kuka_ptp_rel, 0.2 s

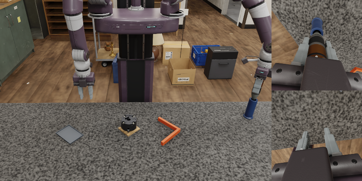R joints 14 45 51 89 0 -5 -14, 328 -254 132, -1 0 -100, 0 -100 0, 36. L joints 54 66 21 59 0 33 -1, 344 581 174, 0 0 -100, 81 -59 0, 37. Torso joints 904. Base. Camera 1277 -32 748, -85 2 -53, 2 100 0

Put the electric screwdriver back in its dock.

L: PTP_REL {A1 0.01, A2 1.37, A3 -0.14, A4 -0.98, A5 -0.01, A6 -0.25, A7 0.00}
L: GRIP(27.1)
